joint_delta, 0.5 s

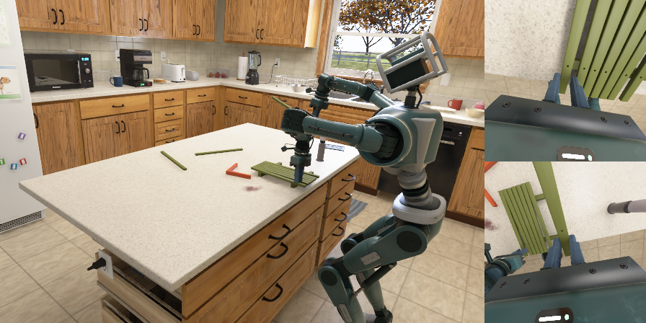R joints 109 36 -88 100 -82 96 -116, 473 -136 275, 18 0 -98, 0 -100 0, 17. L joints 101 33 -117 112 -89 67 -106, 397 116 52, -1 0 -100, -6 -100 0, 21. Torso joints 320. Base. Camera -206 1405 630, 55 -76 -34, -80 -60 6

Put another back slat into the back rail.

R500500500501499500501483 L508552488525484500505500 B500500500
